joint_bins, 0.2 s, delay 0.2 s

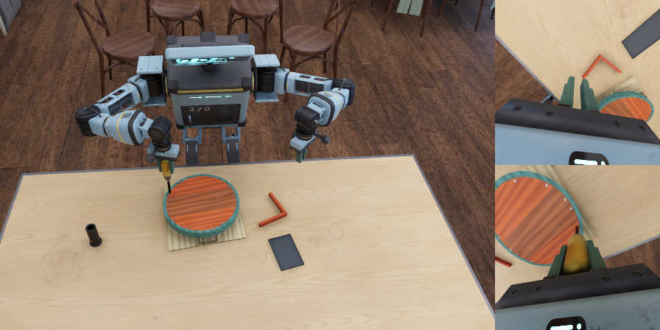R joints 121 44 -80 114 -83 100 -93, 454 -187 223, 0 1 -100, -28 -96 -1, 35. L joints 132 64 -88 110 100 -101 -88, 462 340 256, 0 0 -100, 71 -71 0, 13. Torso joints 387. Base. Camera 1692 -21 1495, -69 8 -71, 10 100 3

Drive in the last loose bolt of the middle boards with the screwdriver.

127 128 128 128 127 127 128 47 128 128 128 128 128 128 128 30 128 128 128 128
